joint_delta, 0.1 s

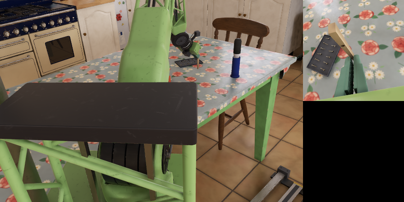R joints 3 50 100 -116 24 141, 1027 -148 83, 58 -40 -71, -57 -82 0, 4. Torso joints 609. Base. Camera -398 -136 633, 85 16 -50, 14 -99 -7

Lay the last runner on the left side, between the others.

R498483503562484424496 B500500500
